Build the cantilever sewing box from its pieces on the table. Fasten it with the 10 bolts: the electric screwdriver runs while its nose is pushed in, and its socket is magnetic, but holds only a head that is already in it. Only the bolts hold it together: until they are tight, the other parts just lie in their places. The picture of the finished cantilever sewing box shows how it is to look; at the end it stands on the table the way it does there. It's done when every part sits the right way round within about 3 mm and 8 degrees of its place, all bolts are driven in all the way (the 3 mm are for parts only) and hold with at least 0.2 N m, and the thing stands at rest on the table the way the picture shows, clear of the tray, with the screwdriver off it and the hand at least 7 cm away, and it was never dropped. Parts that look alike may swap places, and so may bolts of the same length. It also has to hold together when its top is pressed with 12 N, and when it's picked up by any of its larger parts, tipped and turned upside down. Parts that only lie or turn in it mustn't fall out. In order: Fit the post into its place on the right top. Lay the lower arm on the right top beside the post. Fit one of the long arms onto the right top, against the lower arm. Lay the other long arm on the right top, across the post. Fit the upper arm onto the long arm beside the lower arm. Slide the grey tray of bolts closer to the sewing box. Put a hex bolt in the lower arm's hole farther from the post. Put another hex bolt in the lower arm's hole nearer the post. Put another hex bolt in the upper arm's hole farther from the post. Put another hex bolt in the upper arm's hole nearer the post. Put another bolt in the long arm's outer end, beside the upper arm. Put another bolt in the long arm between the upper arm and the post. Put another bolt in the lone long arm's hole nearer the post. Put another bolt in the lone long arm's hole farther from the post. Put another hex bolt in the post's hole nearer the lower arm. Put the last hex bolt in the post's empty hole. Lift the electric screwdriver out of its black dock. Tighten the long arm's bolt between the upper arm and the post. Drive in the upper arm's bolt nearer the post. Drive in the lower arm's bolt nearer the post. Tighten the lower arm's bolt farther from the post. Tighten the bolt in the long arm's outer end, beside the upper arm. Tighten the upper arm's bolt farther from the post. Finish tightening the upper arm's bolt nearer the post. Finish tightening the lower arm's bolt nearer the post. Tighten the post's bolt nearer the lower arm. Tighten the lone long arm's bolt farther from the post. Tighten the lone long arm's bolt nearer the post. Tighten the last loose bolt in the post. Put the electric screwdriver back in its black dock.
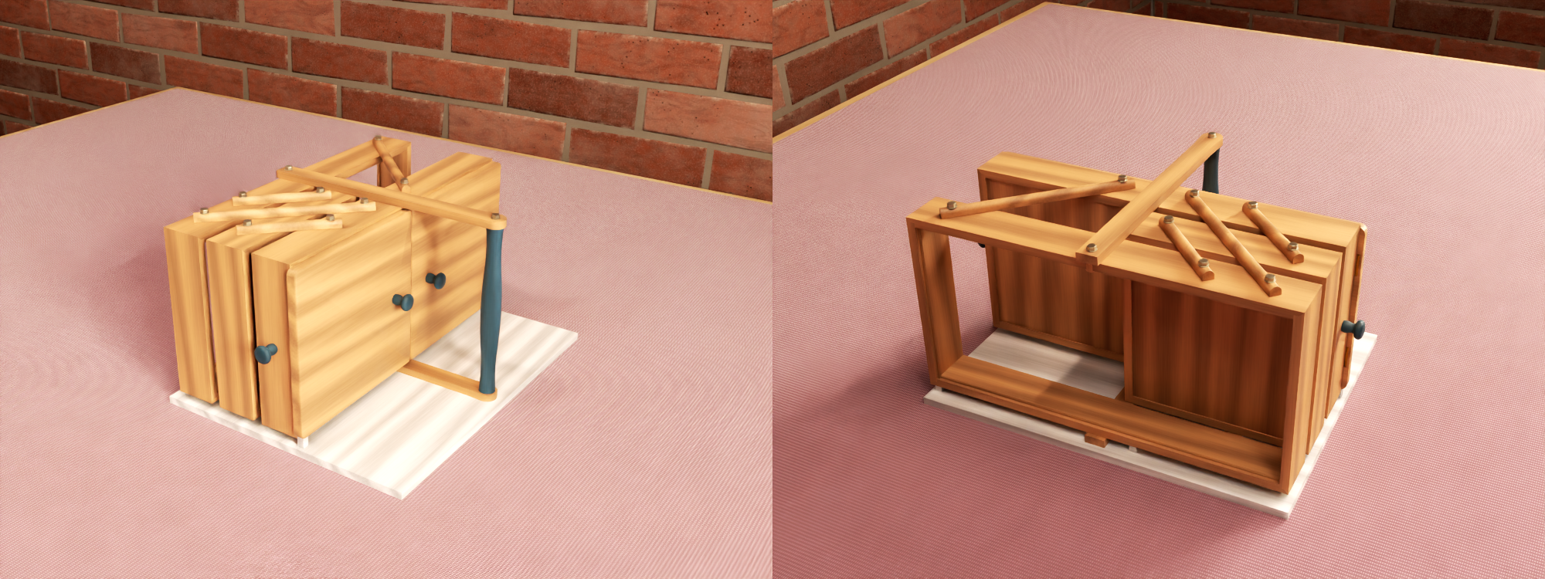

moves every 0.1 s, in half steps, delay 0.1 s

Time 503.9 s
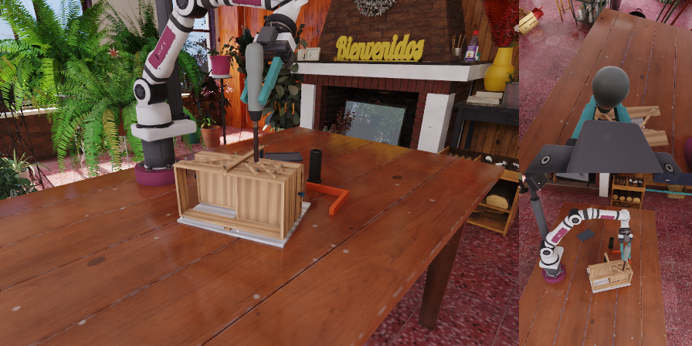C521 R498522404468577445414501552029

R501512503
R499508502
R500506500
R500504500
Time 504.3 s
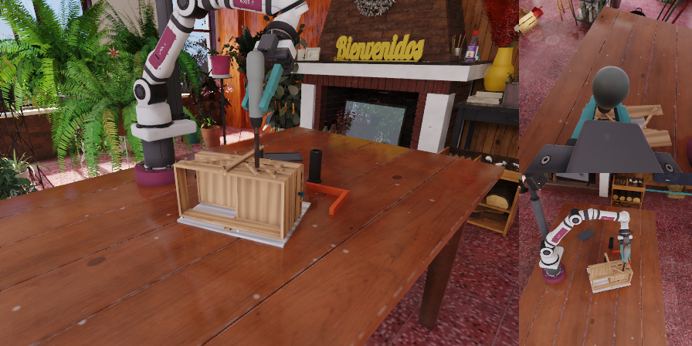C521 R498525404468577445414501552029

hold
R498500499
hold
hold
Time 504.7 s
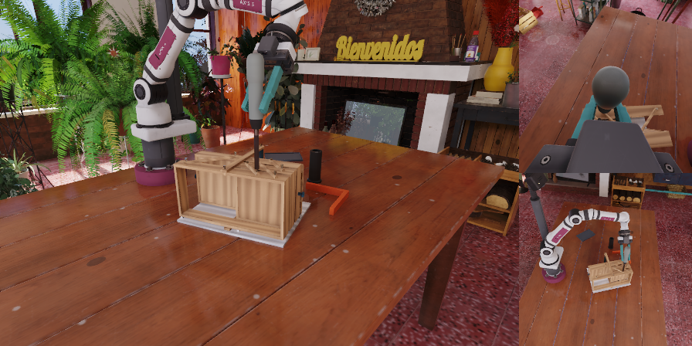C521 R498526404467577445414501552029

hold
hold
hold
hold
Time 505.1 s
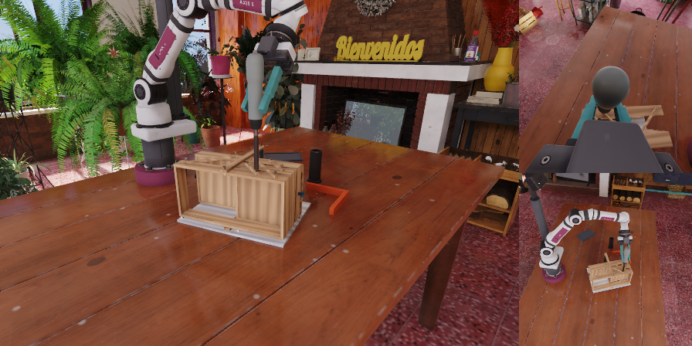C521 R498526404467577445414500552029

R500502500
R498508499
R498512499
hold
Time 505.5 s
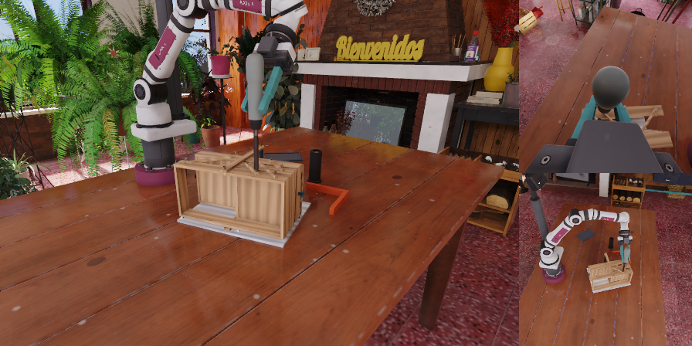C521 R498526404467577445414501551029

hold
hold
R498508499
hold
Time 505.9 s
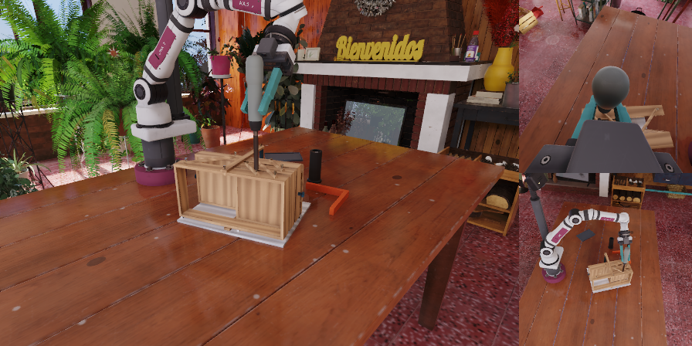C521 R497526404468577445414501552029

hold
hold
R501508498
hold
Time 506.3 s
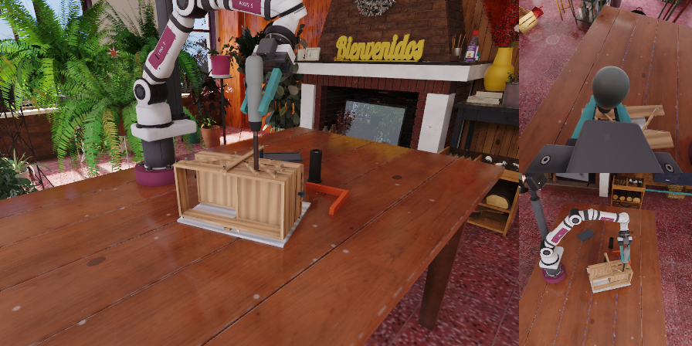C521 R497527404468577445414501552029

hold
R498506499
R498508499
hold
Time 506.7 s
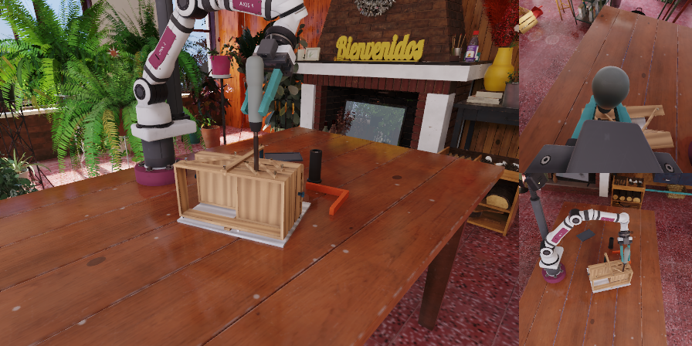C521 R498527404468577445414501551029

hold
hold
hold
hold
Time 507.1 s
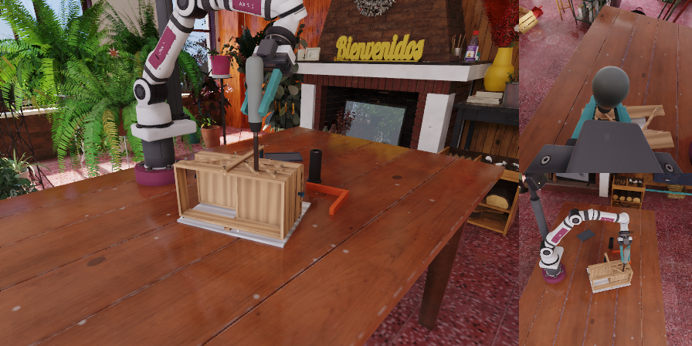C521 R497527404468577445414501551029

hold
R498508499
hold
hold
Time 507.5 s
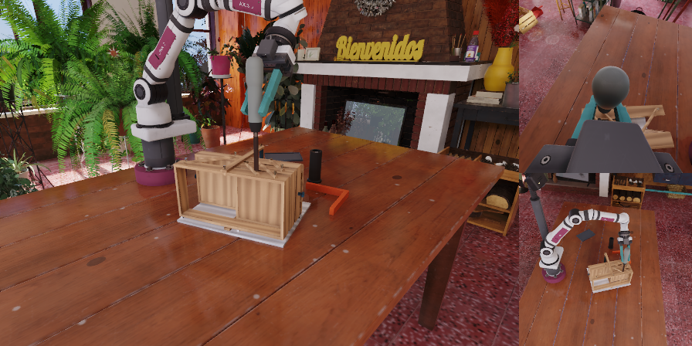C521 R497527404468577445414501551029

hold
hold
hold
hold
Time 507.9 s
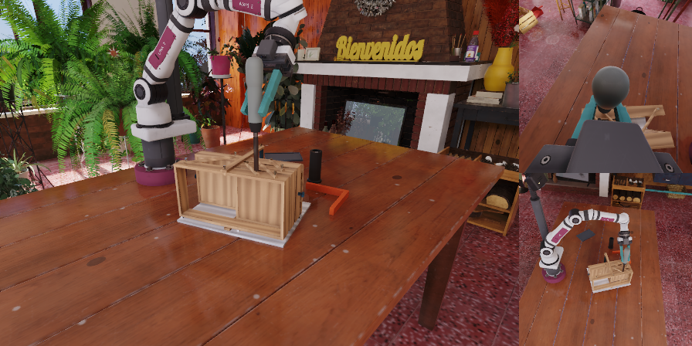C521 R497527404468577445414501551029

R498508499
hold
hold
hold
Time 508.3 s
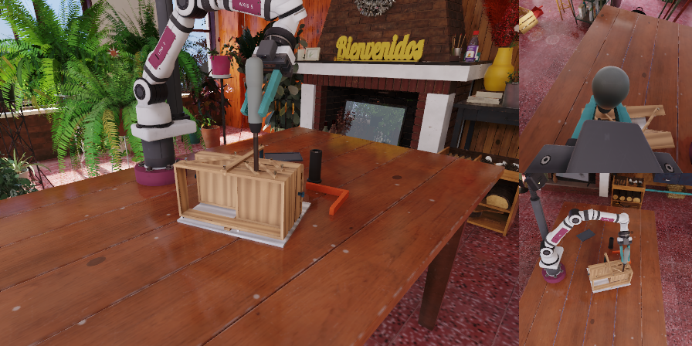C521 R497527404468577445414501551029

hold
hold
hold
hold
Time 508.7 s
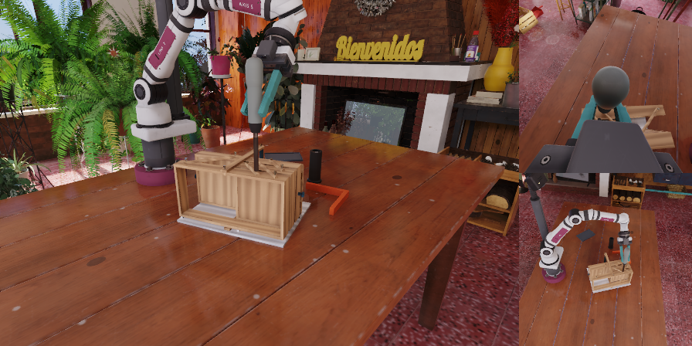C521 R497527404468577445414501551029

hold
hold
hold
hold
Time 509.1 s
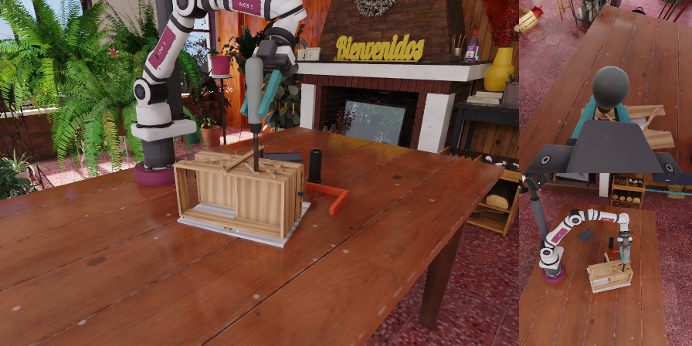C521 R497528404468577445414501551029

hold
hold
R501508498
hold
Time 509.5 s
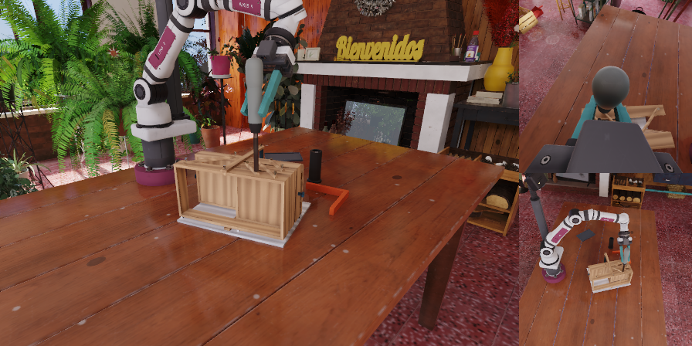C521 R497528404468577445414501551029

R498506499
hold
R498506499
hold
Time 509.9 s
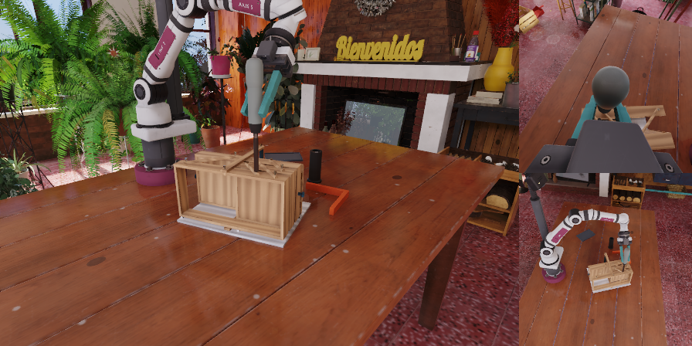C521 R497528404468577445414501551029

R498508499
R498508499
hold
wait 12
R501506498
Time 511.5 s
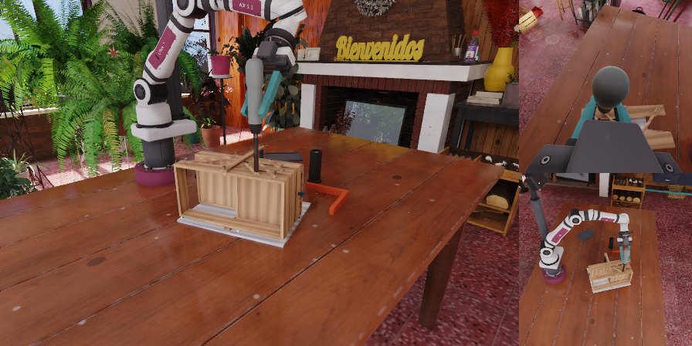C521 R497528404468577445414501551029

R501500498
R501474498
R504454498
R516460493
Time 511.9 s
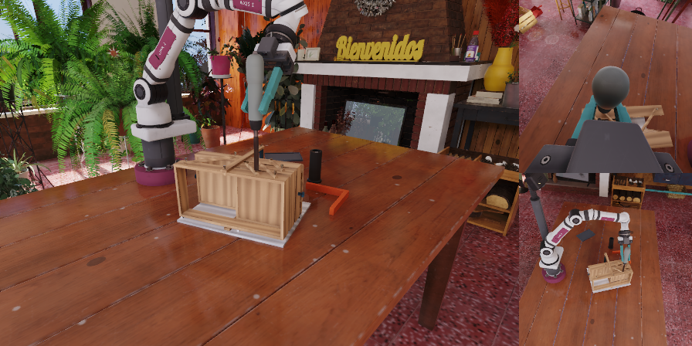C521 R498525404468577445414500552029

R528480488
R534494485
R535498483
R531500486
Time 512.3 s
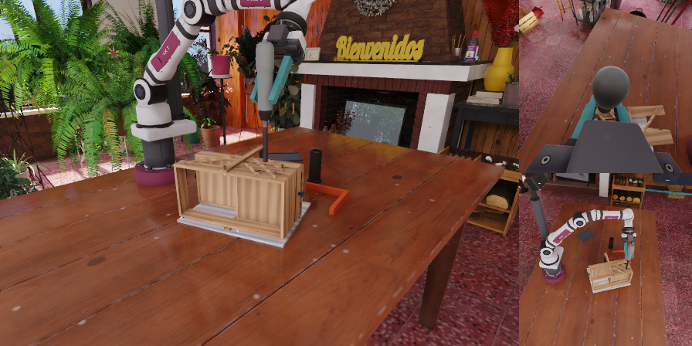C521 R503521401467577446415500552029

R522500490
R513500494
hold
R500498500
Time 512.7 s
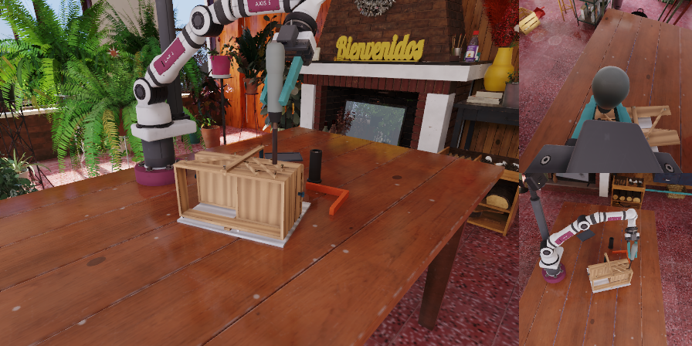C521 R507521399467577445414501552029

hold
hold
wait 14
R502506501
R503516502
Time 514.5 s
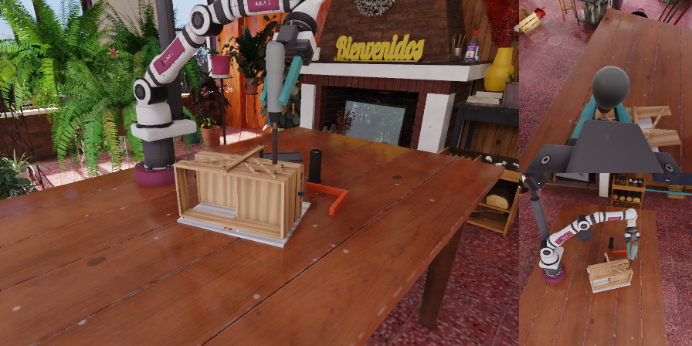C521 R507521399468577445414501552029

R502516501
R500512500
R500508500
R501508503
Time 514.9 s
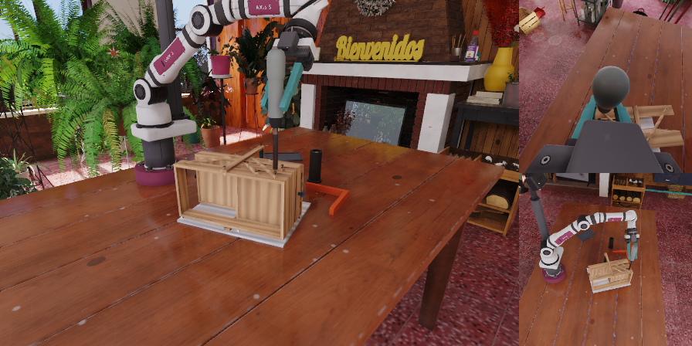C521 R507524399468577445414501552029

R499504502
hold
R498500499
hold
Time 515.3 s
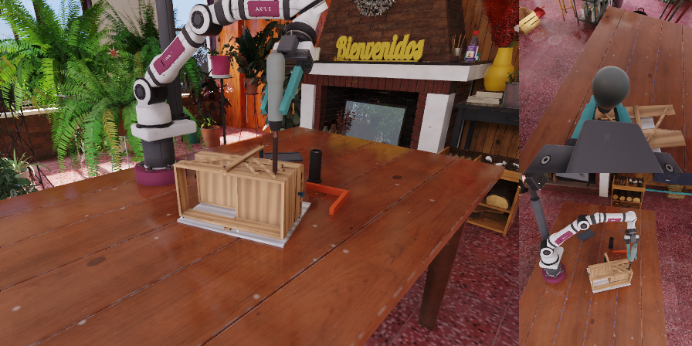C521 R507526399468577445414501552029

hold
hold
hold
R500502500
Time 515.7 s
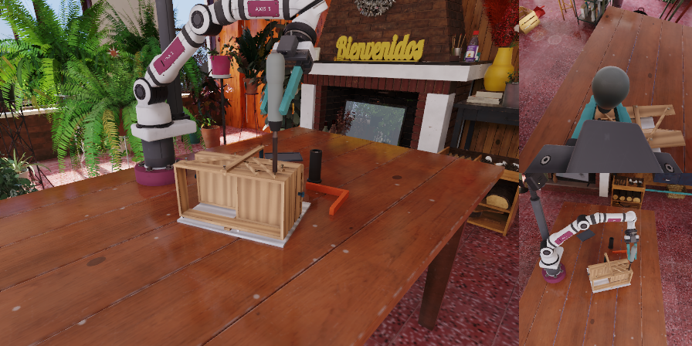C521 R507526399468577445414501552029

R500506500
R500512500
hold
R500506500
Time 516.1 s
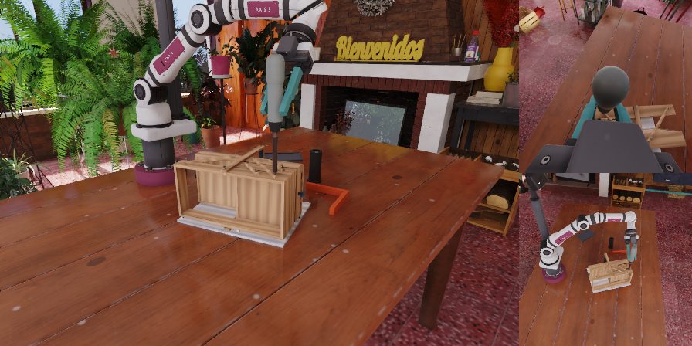C521 R507526400468577445414501551029

R500506500
hold
R500508500
hold
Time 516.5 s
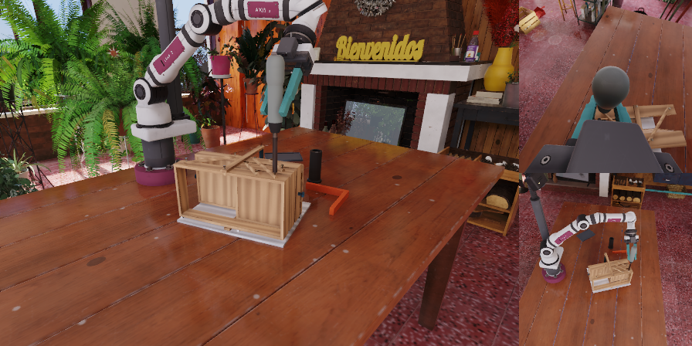C521 R507526400468577445414501552029

hold
hold
R500508500
hold
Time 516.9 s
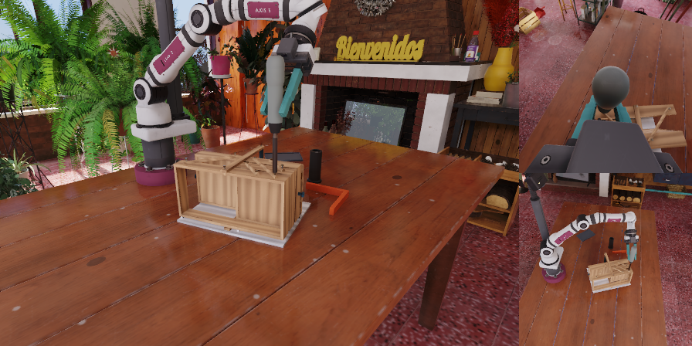C521 R507527400468577445414501551029

hold
R500508500
hold
hold
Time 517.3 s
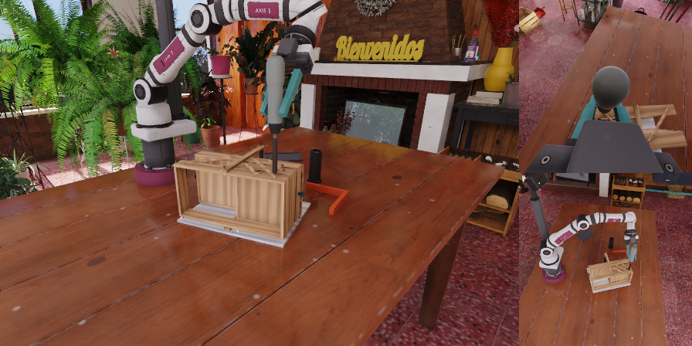C521 R507527400468577445414501551029

R500508500
hold
hold
R500508500
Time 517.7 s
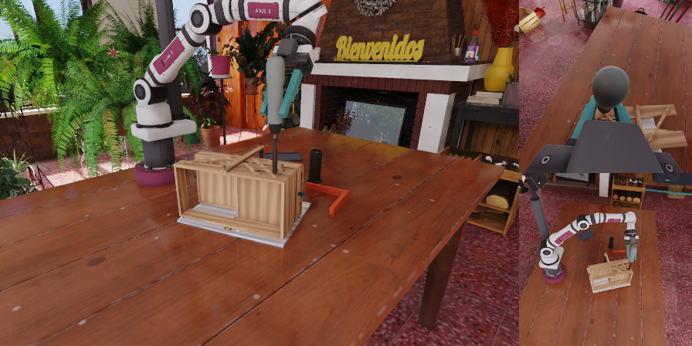C521 R507527400468577445414501551029

hold
R500510500
hold
hold
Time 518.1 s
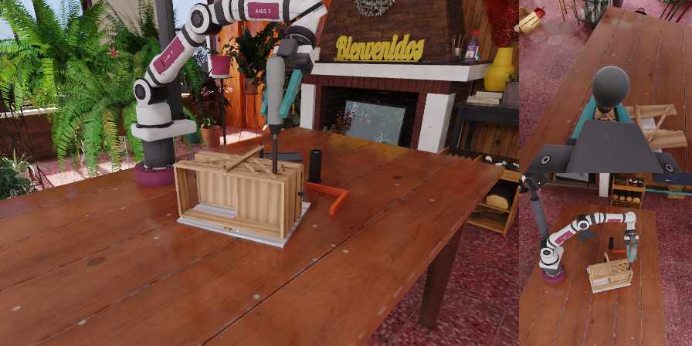C521 R507527400468577445414501551029

hold
hold
hold
hold
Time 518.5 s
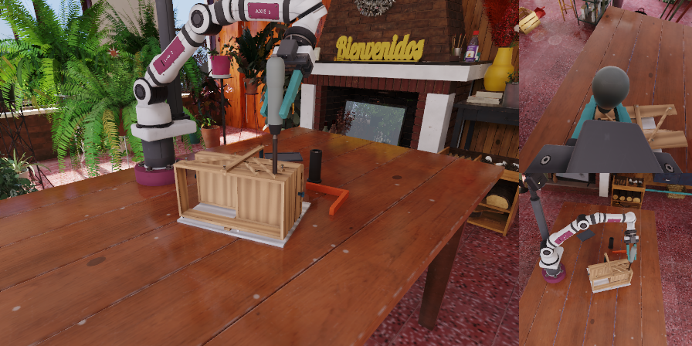C521 R507527400468577445414501551029

hold
hold
hold
hold
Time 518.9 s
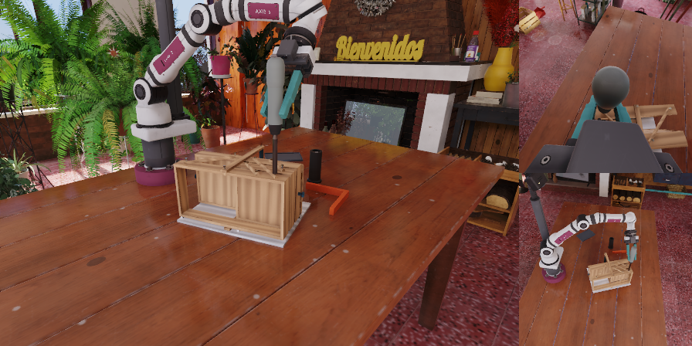C521 R507527400468577445414501551029

hold
R500508500
hold
hold
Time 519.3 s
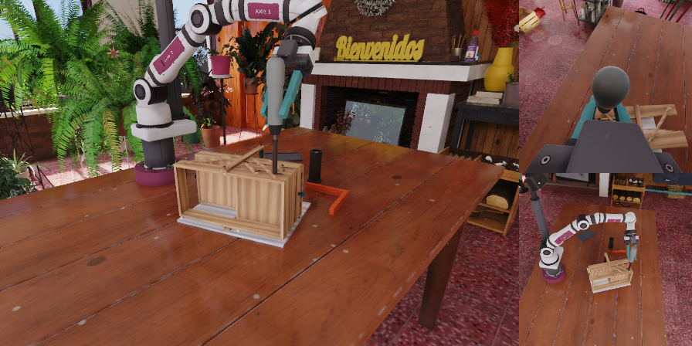C521 R507528400468577445414501551029

R500508500
hold
R500508500
hold
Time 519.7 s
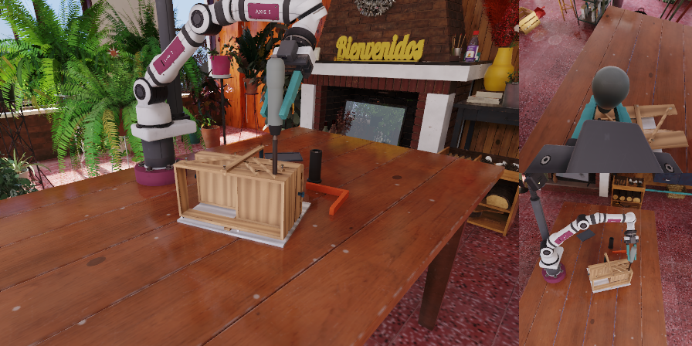C521 R507528400468577445414501551029

R500510500
hold
hold
hold
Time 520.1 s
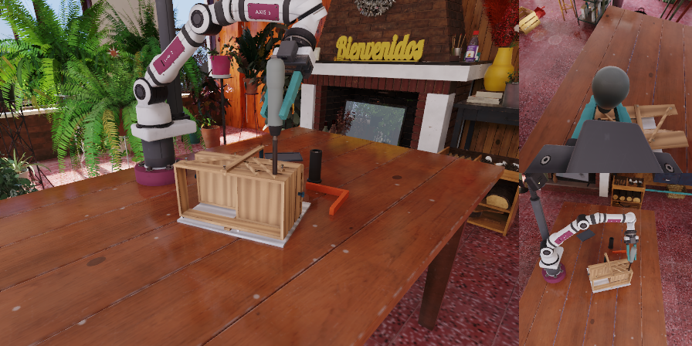C521 R507528400468577445414501551029

hold
hold
hold
hold
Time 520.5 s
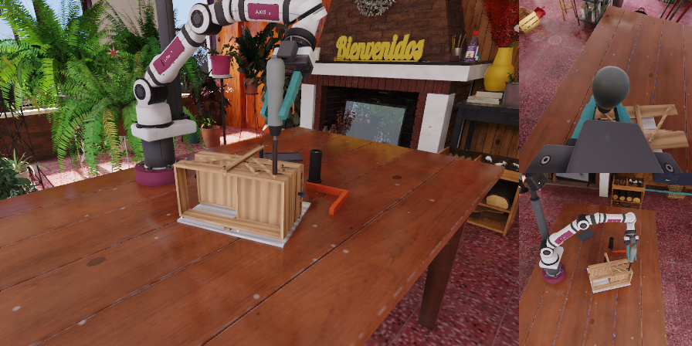C521 R507528400468577445414501551029

hold
R500510500
hold
hold
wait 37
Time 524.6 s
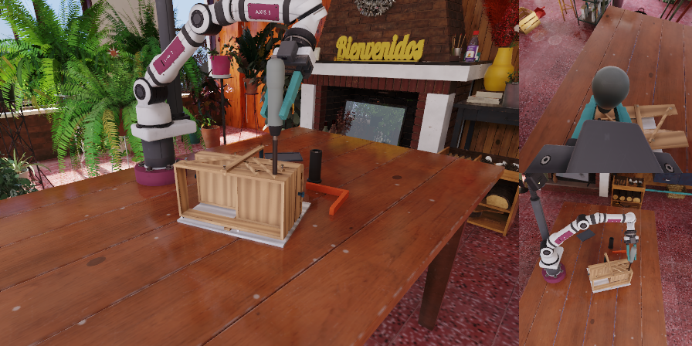C521 R507528400468577445414501551029

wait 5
R499508497
hold
R499494497
R501464498
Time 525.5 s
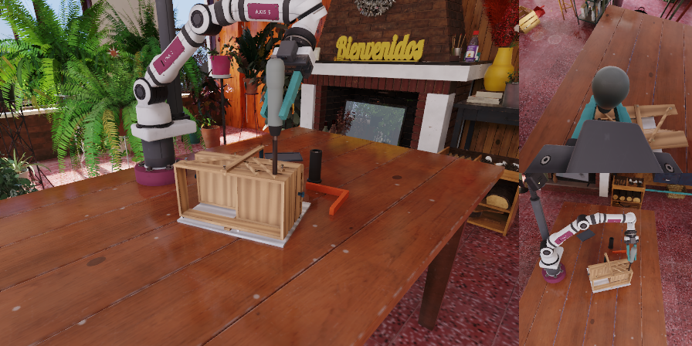C521 R507528399468577445414501551029

R503456506
R509464521
R513486533
R516498537
